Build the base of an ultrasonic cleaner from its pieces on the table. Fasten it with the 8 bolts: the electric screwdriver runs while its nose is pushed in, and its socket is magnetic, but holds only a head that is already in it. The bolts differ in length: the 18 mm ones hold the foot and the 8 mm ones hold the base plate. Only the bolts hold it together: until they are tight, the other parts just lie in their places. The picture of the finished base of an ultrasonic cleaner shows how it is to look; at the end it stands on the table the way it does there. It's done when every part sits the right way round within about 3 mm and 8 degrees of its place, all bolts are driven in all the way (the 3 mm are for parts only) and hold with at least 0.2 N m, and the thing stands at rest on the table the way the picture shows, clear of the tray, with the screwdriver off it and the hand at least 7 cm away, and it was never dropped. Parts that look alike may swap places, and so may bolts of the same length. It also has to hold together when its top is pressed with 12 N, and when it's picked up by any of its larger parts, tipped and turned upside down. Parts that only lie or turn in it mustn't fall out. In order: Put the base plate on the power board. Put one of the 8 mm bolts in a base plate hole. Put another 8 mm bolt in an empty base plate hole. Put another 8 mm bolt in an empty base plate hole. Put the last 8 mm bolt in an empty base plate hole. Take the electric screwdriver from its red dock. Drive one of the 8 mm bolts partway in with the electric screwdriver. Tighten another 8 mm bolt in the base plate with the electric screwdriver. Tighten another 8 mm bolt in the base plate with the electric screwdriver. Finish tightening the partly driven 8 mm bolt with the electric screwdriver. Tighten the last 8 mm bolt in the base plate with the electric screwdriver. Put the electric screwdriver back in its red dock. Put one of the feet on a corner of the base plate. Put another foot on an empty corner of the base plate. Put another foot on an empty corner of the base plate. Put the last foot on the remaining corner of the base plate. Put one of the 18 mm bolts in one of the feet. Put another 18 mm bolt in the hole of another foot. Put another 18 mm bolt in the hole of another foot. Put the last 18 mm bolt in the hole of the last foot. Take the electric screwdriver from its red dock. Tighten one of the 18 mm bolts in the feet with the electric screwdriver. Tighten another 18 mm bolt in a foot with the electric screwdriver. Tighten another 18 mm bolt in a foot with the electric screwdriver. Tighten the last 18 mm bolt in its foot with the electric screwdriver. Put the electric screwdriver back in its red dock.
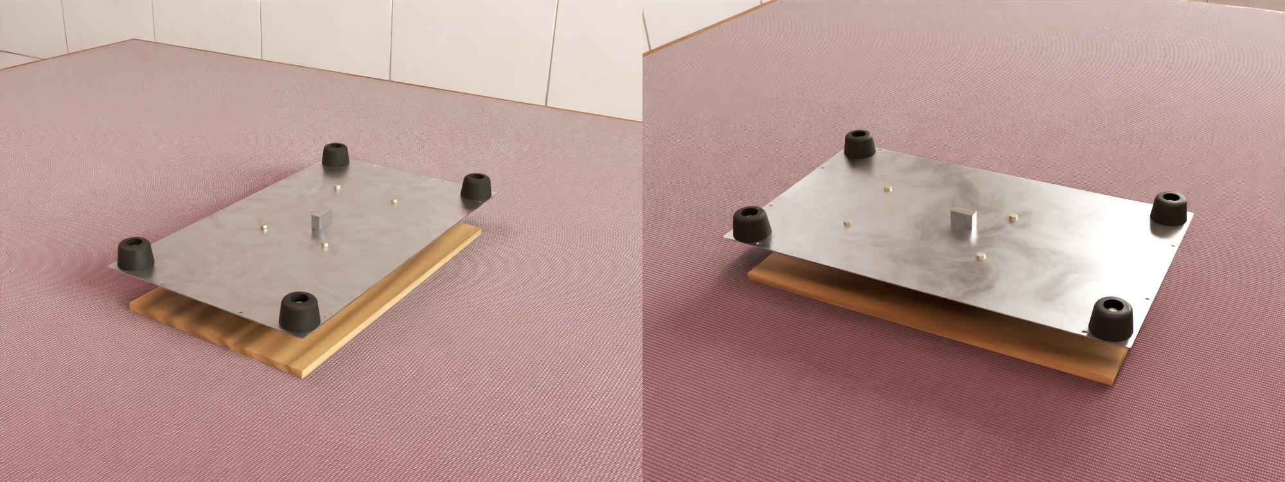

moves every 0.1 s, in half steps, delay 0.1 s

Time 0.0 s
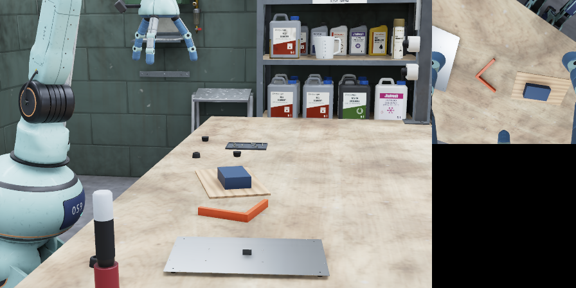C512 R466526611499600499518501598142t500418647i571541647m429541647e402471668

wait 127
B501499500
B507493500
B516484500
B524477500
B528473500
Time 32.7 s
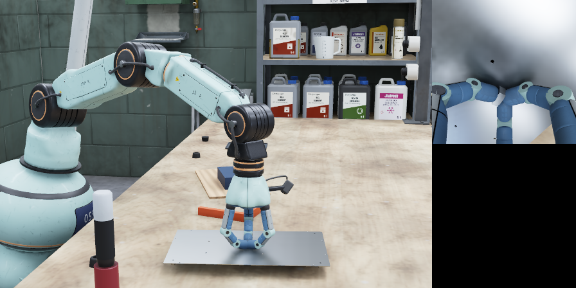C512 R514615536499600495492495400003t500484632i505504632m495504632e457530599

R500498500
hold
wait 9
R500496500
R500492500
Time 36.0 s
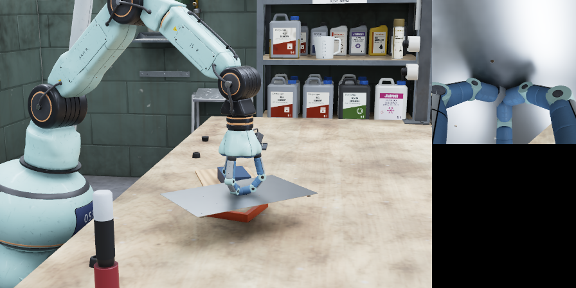C512 R512601586500600496555497416003t500484632i505504632m495504632e450494629

R500494580502472500500
R500492578502472500500
R498492578500470500500
R496494578500470502500
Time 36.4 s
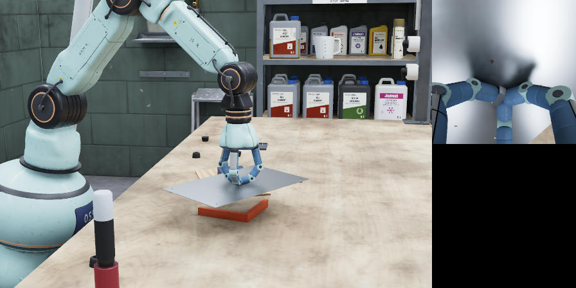C512 R512601603501600497572496430003t500484632i505504632m495504632e447489637

R496494578502472502500
R496494578502472500500
R496494578502472500500
R498494578502472500500
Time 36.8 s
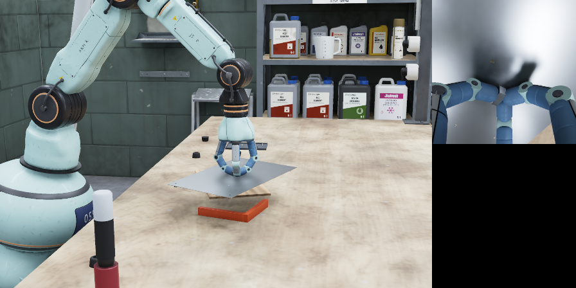C512 R511600620502600497585497447003t500484632i505504632m495504632e444485644

R498496580500470500500
R497496576500472500500
R498498578502472500500
R497498576502472500500
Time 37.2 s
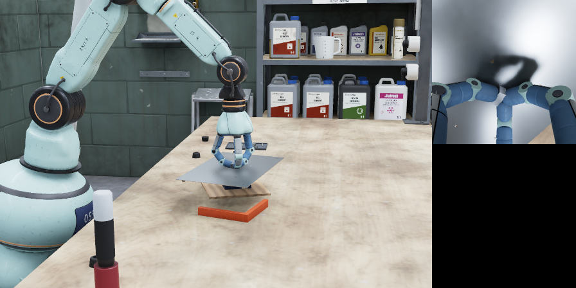C512 R511600638503600498594497467003t500484632i505504632m495504632e442483650

R498496578500470500500
R495496576500472502500
R495496576500472502500
R497496572502472500500
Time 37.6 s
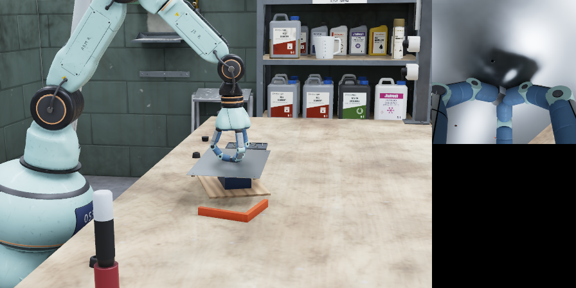C512 R510600655503600497599497488003t500484632i505504632m495504632e441482655

R499498572502472500500
R497502566500474500500
R497506558500478500500
R498510548502484500500
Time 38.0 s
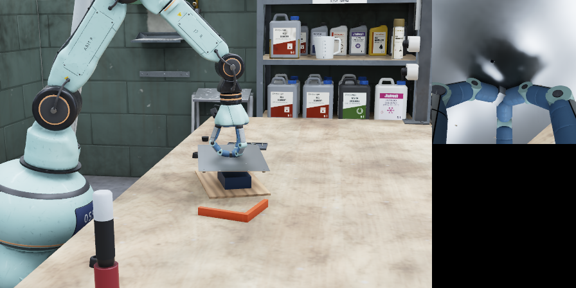C512 R510600669503600498600497508003t500484632i505504632m495504632e442482660

R498514540502486500500
R499516528500488500500
R499518520500492500500
R499518512
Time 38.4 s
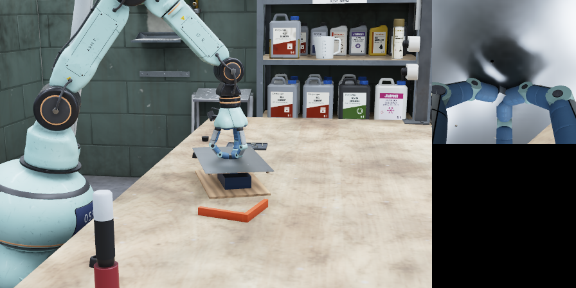C512 R510605676504600499599497516003t500484632i505504632m495504632e444484662

R498516506502498500500
R498514502
R500512500500500500500
R500508498
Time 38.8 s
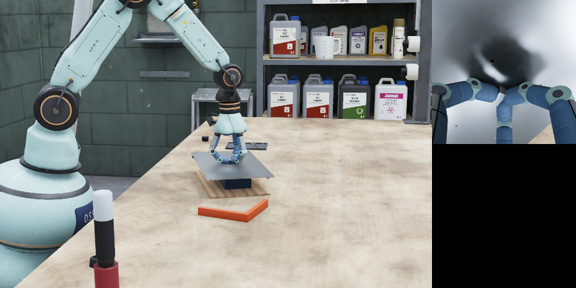C512 R510608677504600499598497517003t500484632i505504632m495504632e446485663

R498502498
hold
hold
hold
R500498500
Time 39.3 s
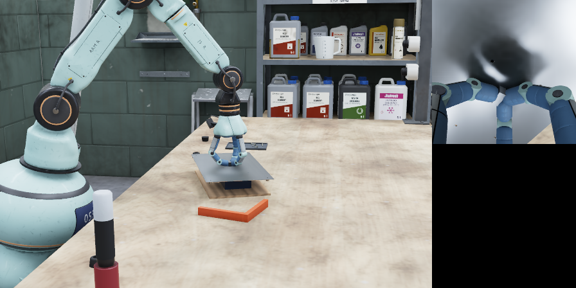C512 R509609677504600499598496517003t500484632i505504632m495504632e446485663

hold
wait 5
R500500500498500500500
R500502500
R500504500498500498500
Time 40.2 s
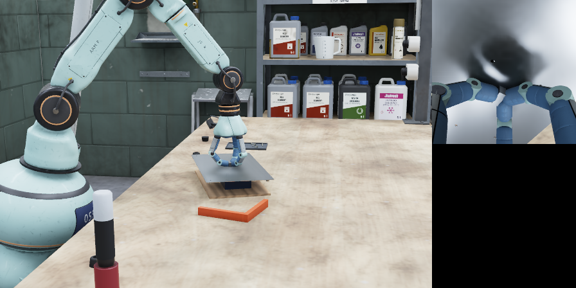C512 R509610677504600498598497517003t500484632i505504632m495504632e447486663

R500506500
R500506500
hold
R500500500
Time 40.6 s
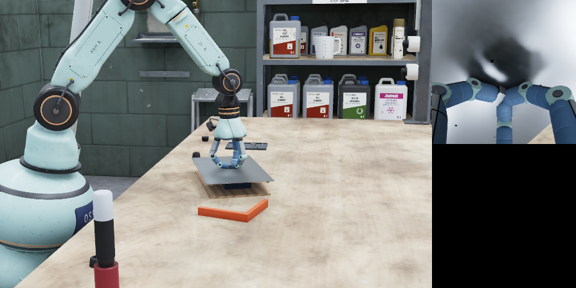C512 R510611677505600498598496517003t500484632i505504632m495504632e447486663

hold
hold
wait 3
R500498500500502500500
hold
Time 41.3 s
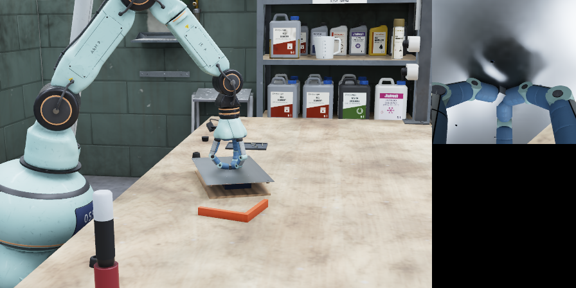C512 R510611677505600498599496517003t500484632i505504632m495504632e448486663

hold
hold
hold
hold
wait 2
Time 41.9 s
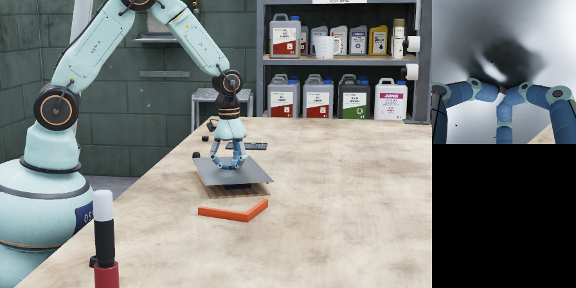C512 R510612677505600498599496516003t500484632i505504632m495504632e448486663

R500498500
R502500498
hold
Rt500511493m512492489
R500500500t500510494
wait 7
R500504500t500508496i491494493m509494493
Rt500503499i497498498m503498498
Rt500499500i501500500m499500500
Rt500496500i503502500m497502500
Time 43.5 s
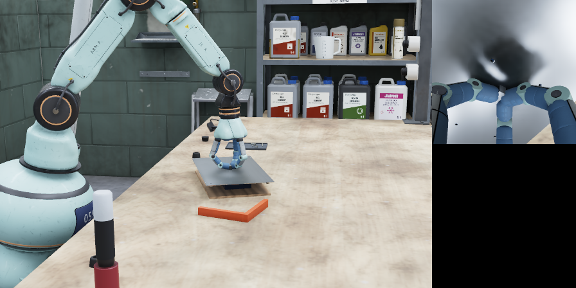C512 R510611677505600498599496516001t500485632i504503632m496503631e448487663

Rt500494500i504503500m496503500
Rt500487500i514509500m486508500
Rt500493501i514508501m486508502
Rt500495502
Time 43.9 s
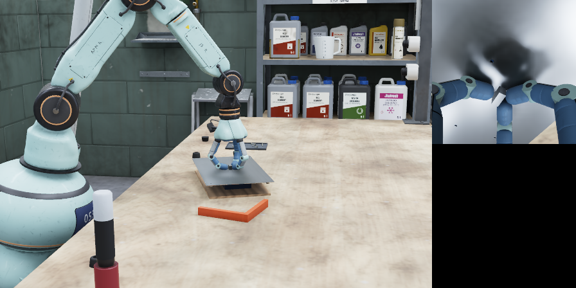C512 R510612677505600498599496516024t500475632i515509632m485509631e448487663

Rm494503501
hold
Rt500499501
R500498500t500499500i501500500
R500494500
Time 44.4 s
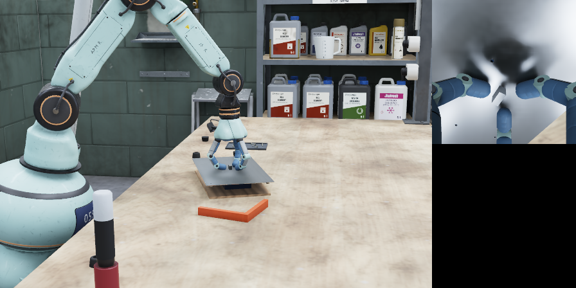C512 R510612677505600498599496516032t500475633i520512633m479512632e448487663

R500488500t500501500
R500478500t500496500i506503500m494503500
R500466500500500502500t500491504i512507507m488507507
R500456500502498504500t500489506
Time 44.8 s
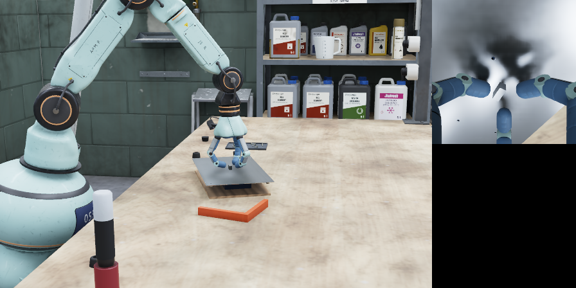C512 R510608677505600498599496516038t500473633i523513633m477513633e445485663

R500454500502498504500
R500456500502500506500
R500468500t500498501
R500478500
